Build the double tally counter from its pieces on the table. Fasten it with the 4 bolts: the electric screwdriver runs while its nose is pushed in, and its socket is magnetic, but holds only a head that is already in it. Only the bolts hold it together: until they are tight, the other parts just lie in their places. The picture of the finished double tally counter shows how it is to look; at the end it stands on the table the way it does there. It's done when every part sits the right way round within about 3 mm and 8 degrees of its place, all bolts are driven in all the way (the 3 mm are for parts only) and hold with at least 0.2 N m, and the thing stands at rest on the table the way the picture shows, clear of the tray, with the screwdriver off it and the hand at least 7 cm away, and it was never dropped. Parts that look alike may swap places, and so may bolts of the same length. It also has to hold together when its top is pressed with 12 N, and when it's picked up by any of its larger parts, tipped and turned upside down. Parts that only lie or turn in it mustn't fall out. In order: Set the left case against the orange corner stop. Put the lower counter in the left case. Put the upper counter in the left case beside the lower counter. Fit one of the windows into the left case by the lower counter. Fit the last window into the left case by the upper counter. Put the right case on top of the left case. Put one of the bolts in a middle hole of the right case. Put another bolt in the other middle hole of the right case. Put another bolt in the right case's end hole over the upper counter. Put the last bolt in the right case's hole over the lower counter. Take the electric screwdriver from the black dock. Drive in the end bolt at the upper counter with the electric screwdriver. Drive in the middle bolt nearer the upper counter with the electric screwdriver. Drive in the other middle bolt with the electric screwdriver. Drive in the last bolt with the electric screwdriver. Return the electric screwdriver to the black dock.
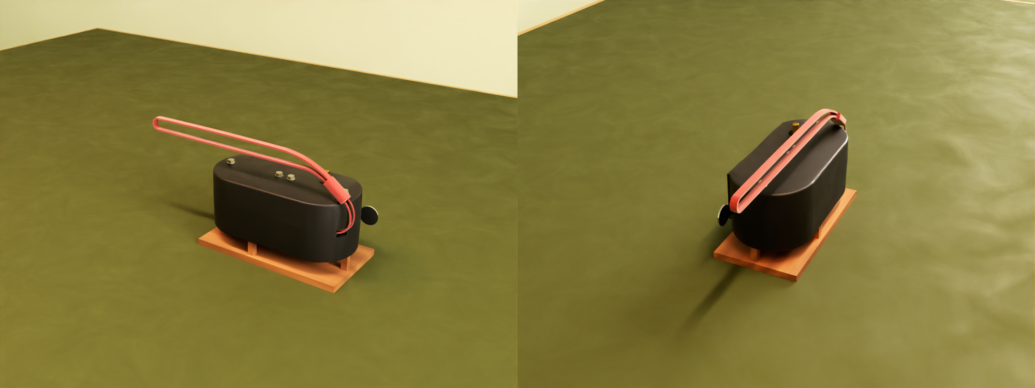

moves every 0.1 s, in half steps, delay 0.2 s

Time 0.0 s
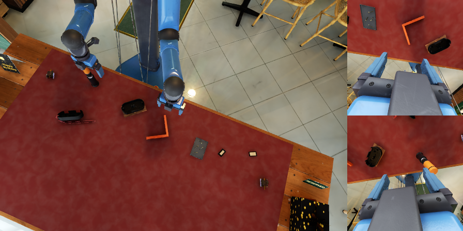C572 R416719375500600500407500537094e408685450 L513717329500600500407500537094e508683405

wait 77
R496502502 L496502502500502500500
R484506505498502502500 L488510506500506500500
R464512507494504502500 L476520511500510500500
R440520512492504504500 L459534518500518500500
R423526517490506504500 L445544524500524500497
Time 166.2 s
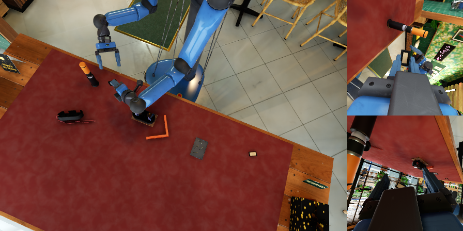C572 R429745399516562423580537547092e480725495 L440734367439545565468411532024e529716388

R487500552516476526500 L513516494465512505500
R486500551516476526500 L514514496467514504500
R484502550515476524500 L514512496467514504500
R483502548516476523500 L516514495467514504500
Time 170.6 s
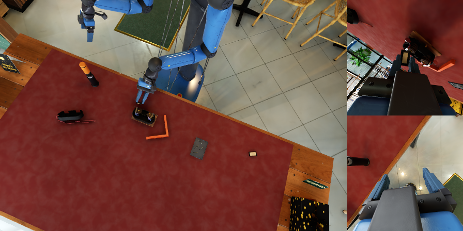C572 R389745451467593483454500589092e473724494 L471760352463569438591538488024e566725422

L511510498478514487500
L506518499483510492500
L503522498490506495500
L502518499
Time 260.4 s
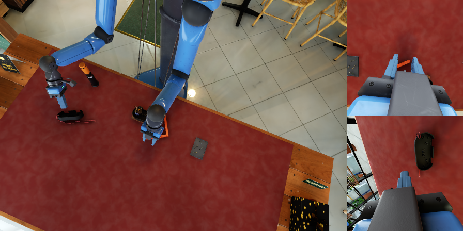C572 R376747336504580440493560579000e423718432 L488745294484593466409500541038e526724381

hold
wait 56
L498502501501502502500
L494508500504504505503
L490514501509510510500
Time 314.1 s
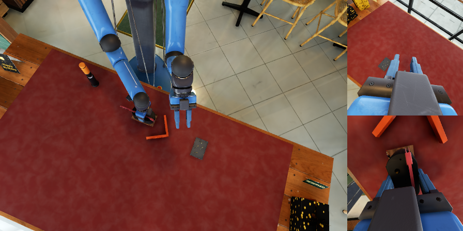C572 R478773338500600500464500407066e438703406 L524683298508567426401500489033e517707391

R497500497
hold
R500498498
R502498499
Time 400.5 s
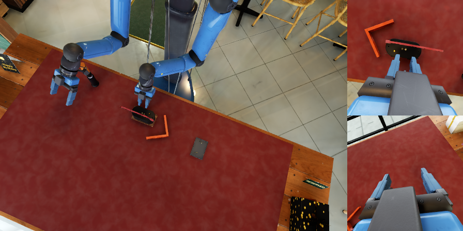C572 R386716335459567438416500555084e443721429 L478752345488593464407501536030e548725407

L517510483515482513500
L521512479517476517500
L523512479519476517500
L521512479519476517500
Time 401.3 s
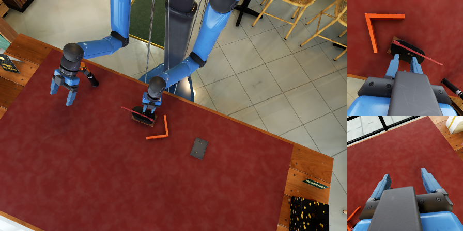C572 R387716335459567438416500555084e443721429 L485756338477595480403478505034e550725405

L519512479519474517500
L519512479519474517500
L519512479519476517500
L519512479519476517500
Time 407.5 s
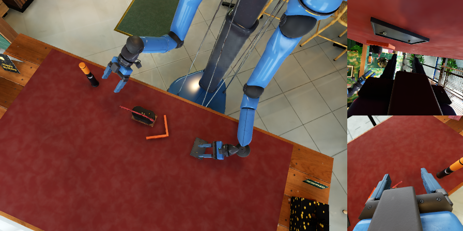C572 R440716356445567450433500574084e519721432 L557772287411546502498500400044e621721361

hold
hold
hold
hold
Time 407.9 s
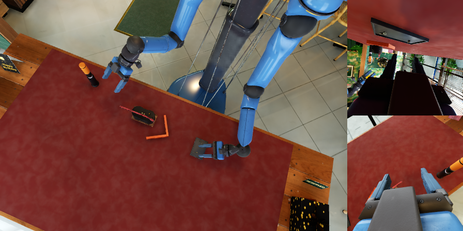C572 R440716356445567450433500574084e519721432 L557772287411546502498500400044e621721361

hold
hold
hold
hold
hold
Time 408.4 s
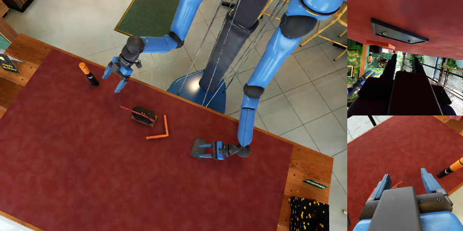C572 R440716356445567450433500574084e519721432 L557772287411546502498500400044e621721361

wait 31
L500500500500500500492
L498502501
L494506500500500500474
L491512498
L489518497500502500488
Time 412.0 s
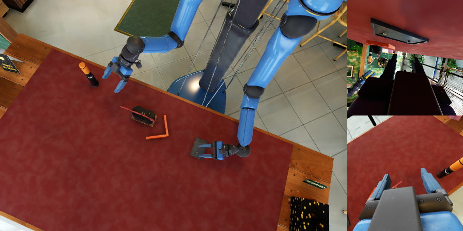C572 R440716356445567450433500574084e519721432 L557772287411546502498500400037e621721361

L491518498
L496514499
L498512499
L500514500
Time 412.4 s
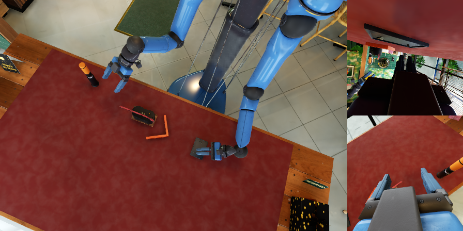C572 R440716356445567450433500574084e519721432 L555776286411546503497501400011e620720358

L501512502
L501512502
L500512500
L500514500
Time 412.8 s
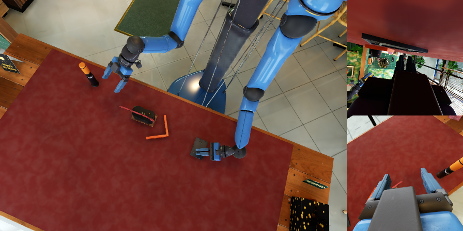C572 R440716356445567450433500574084e519721432 L554779286411546502498500400011e620719357

L500514500
L500512500
L500508500
hold
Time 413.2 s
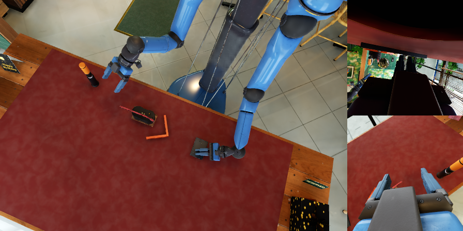C572 R440716356445567450433500574084e519721432 L554782286411546502498500400011e619719355

hold
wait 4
L501500502500500500489
hold
hold
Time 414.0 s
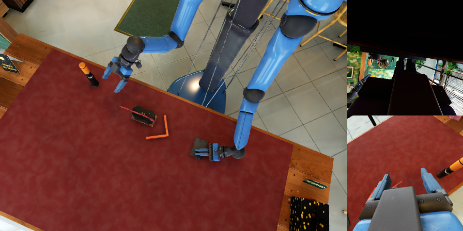C572 R440716356445567450433500574084e519721432 L554783286411546502498500400011e619718354

hold
hold
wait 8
L500496500
L500490500
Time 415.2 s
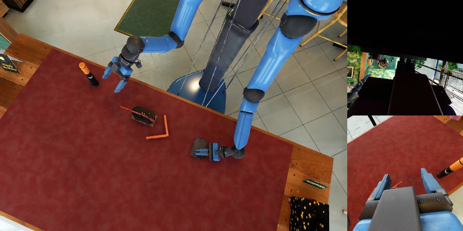C572 R440716356445567450433500574084e519721432 L554783286411545502498500400006e619718355

L500482500
L500476500
L499470498
L499472498
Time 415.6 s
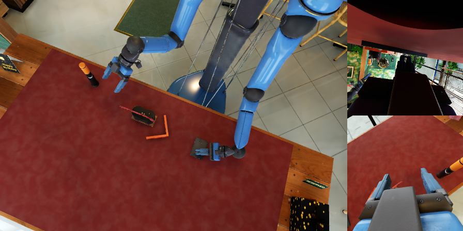C572 R440716356445567450433500574084e519721432 L554780286411546502498500400006e619719356

L500480500
L500490500
hold
hold
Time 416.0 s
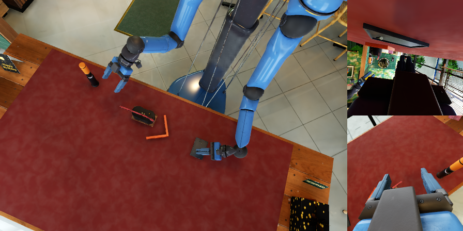C572 R440716356445567450433500574084e519721432 L554775286411546502498500400006e620720358

hold
L500498500
hold
hold
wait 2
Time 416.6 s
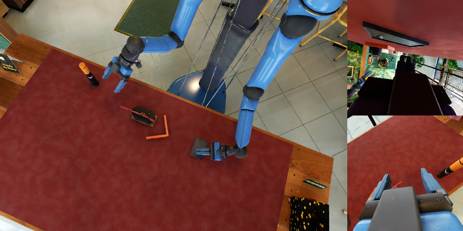C572 R440716356445567450433500574084e519721432 L554775286411546502498500400006e620720358

hold
R504506505501500498500 L497498503498502499500
R508518514505500494500 L492498509495506497500
R517536530511500488500 L486496515488512495500
R528554546518500482500 L477492522483518493500
R536566556520500477500 L473490527480522489500
R537572560522500475500 L469490530478524488500
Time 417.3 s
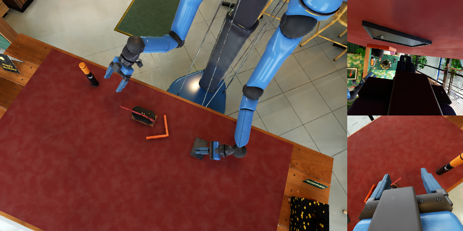C572 R442720359448572453433500574084e520722434 L553775288412548504493496400006e619720359

R535574560522500475500 L469490530478524488500
R536572556522500477500 L469490528478526490500
R530558543518500482500 L468490526478526490500
R519538530512500486500 L468490526478524488500
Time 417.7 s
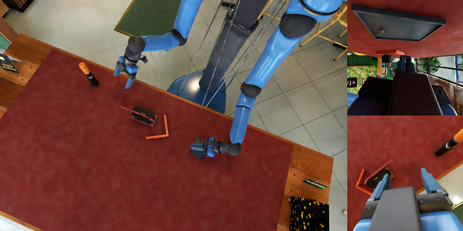C572 R450736372463586466433500574084e524723439 L546773294418557511474481405006e617721362

R510520518508500491500 L469492528478524488500
L469490528478524490500
L469490528478526490500
L469490528478526488500
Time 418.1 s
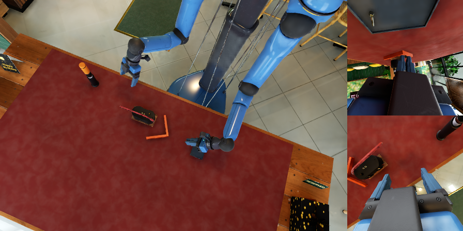C572 R455745379473593475433500574084e526724442 L539771300426566515455468417006e614721364

L468488526478524488500
R500500500 L470486526478524488500
L470486526478524490500
L470488524478524490500
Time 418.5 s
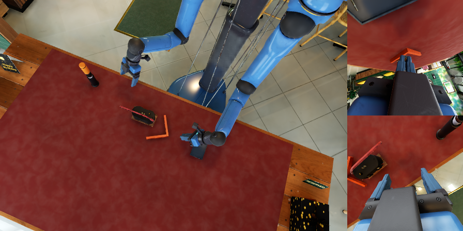C572 R455745380473593475433500574084e526724442 L532769306436575516437460433006e611721365

L470490524478526488500
L470490524478526488500
L470490526478524488500
L470488526478524490500
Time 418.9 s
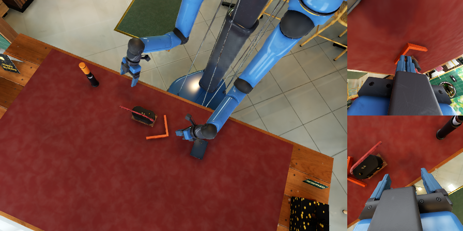C572 R455745380473593475433500574084e526724442 L525766312445583514422456455006e607721366

L468488524478524490500
L467488522478524488500
L470488524478526488500
L470490524478526488500
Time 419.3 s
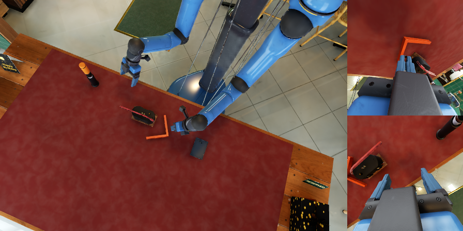C572 R455745380473593475433500574084e526724442 L518764317455589508412458478006e603720367

L467488522476524489500
L467486522476524490500
L468486524478524490500
L468488524478524488500
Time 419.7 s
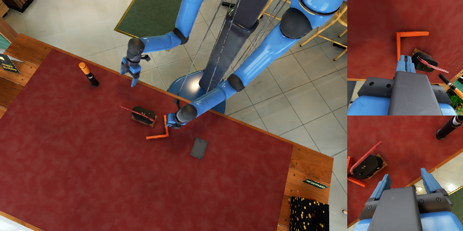C572 R455745380473593475433500574084e526724442 L511762322464593500407464503006e597718368

L468488524478524488500
L468486524478524488500
L467484522478526488500
L472486523478526488500
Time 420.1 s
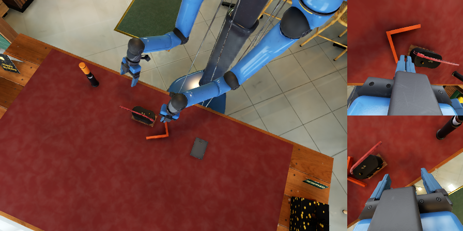C572 R455745380473593475433500574084e526724442 L504759328471595489407475526006e591717371

L472488523478524490500
L471488521478524490500
L474494518481520491500
L479506515485516492500
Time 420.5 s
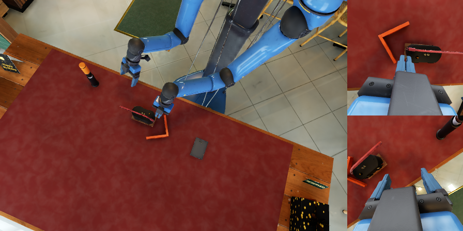C572 R455745380473593475433500574084e526724442 L497756333477595478412489546006e585714374

L488512508490510495500
L494512502496504499500
L498510501
hold
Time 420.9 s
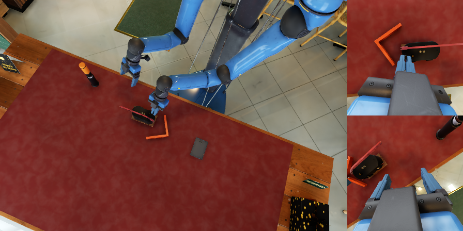C572 R455745380473593475433500574084e526724442 L492757336479593469418501558006e581713376

hold
hold
hold
hold
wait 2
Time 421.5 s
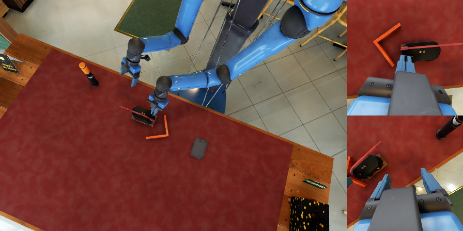C572 R455745380473593475433500574084e526724442 L492758336479593469418501558006e581713376

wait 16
L500502500
L499506498
L498510499
L497516497
L497520497
L499520498
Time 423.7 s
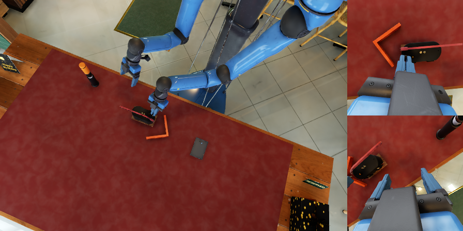C572 R455745380473593475433500574084e526724442 L492759336479593469418501558006e581713376

L499514498
L500512500
L498508501
L500506500
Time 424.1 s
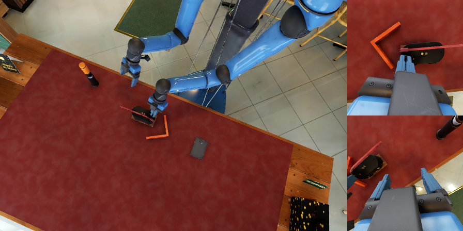C572 R455745380473593475433500574084e526724442 L491764335479593469418501558006e581713376

L500504500
hold
L500506500
hold
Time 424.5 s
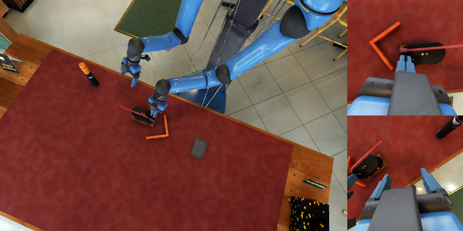C572 R455745380473593475433500574084e526724442 L491765335478592469418501558006e581713376

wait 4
L502504499
L504502499
hold
hold
L501502502
hold
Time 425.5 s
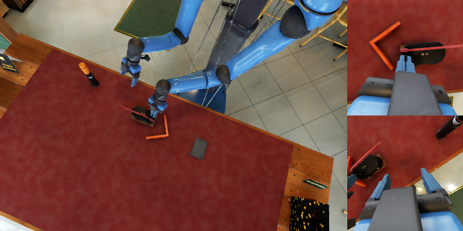C572 R455745380473593475433500574084e526724442 L491765335478593469418500558006e581713376

L499502502
L496502501
hold
hold
L501502498
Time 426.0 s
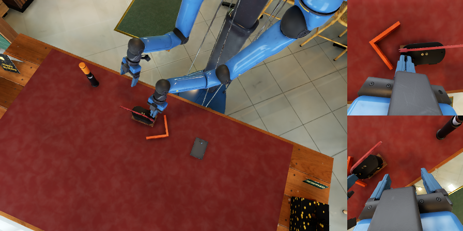C572 R455745380473593475433500574084e526724442 L491764335479593469418501558006e580712376

hold
L503502497
hold
L502502501
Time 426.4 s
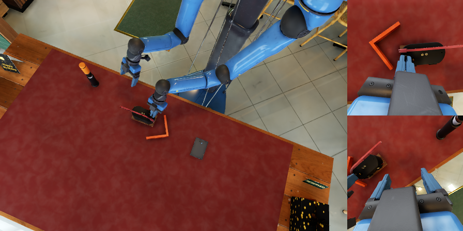C572 R455745380473593475433500574084e526724442 L491764335479593469418501558006e580712376

L503500503
hold
L498502501
L496502501
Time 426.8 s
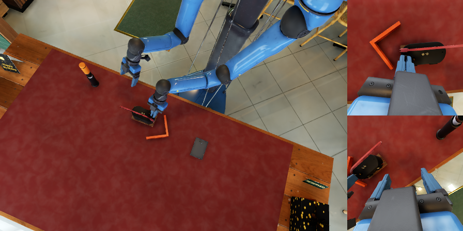C572 R455745380473593475433500574084e526724442 L492765335479593469418501558006e581713376

L496502501
L498502501
hold
hold
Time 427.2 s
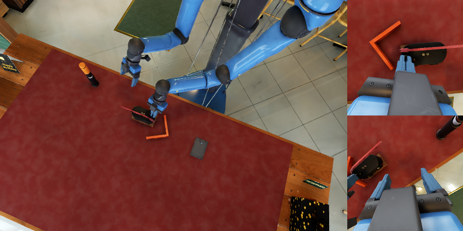C572 R455745380473593475433500574084e526724442 L491765335479593469418501558006e580712376

hold
hold
hold
L499500502
L499502502
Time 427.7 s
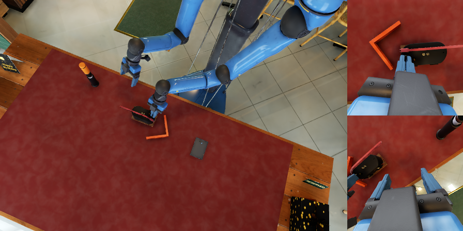C572 R455745380473593475433500574084e526724442 L491765335479593469418501558006e580712376

L500506500
L500508500
L500506500500500500500
L500504500
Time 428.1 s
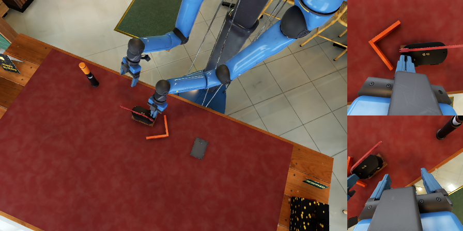C572 R455745380473593475433500574084e526724442 L491766335479593469418501558006e580712376

hold
L500502500500500500515
L500500500500500500505
hold
